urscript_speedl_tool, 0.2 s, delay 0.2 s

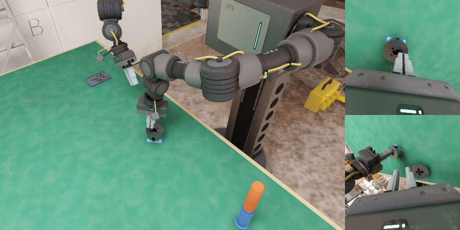R -157 647 838, 35 82 -45, -51 58 64, 19. L -87 752 701, -14 99 0, -99 -14 10, 3. Base. Camera 827, 0 71 71, 100 0 0

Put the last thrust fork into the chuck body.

speedl(in_tool([0.000, 0.000, 0.000, 0.00, 0.00, 0.00]), a=5) # right
rq_move(211) # right
speedl(in_tool([-0.003, -0.002, 0.008, 0.00, -0.02, 0.00]), a=5) # left
rq_move(255) # left
set_base([0.000, 0.000, 0.00])
